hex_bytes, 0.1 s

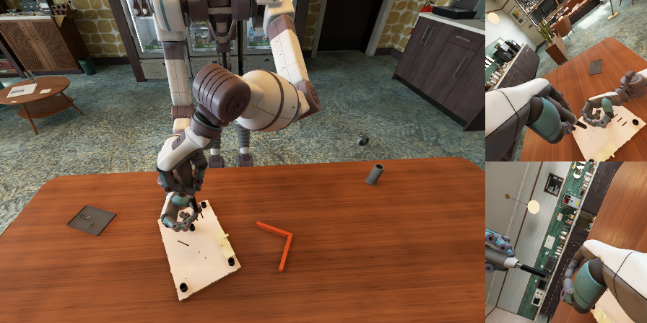R -150 577 364, 87 -21 -45, -45 7 -89, 0, tips 24 49 133, 27 67 135, 9 56 79. L -136 413 352, 10 99 -6, 95 -7 32, 5, tips 21 -44 152, 33 -80 156, 8 -59 149. Base. Camera 1487, -1 68 73, 100 2 0

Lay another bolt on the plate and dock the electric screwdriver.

80680A806800800800FF5800800800800800800800800800800800800800800800FFF800800800800800800800800800800800800
